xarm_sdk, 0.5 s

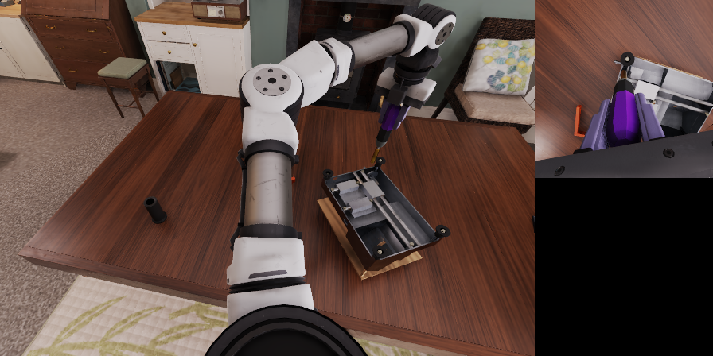R 842 -197 312, 7 -4 -100, -52 -86 0, 29. Base. Head 11 48. Camera 248 15 694, 66 13 -74, 19 -98 0
arm.set_servo_cartesian([841.5, -197.0, 311.7, -179.8, -4.9, -31.1])
arm.set_gripper_position(223)
base.move(0.0, 0.0, 0.0)
head.move(10.8, 48.1)

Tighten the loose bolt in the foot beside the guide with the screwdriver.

arm.set_servo_cartesian([838.7, -211.0, 320.6, -179.9, -9.0, -31.1])
arm.set_gripper_position(132)
base.move(-0.1, -0.2, 0.0)
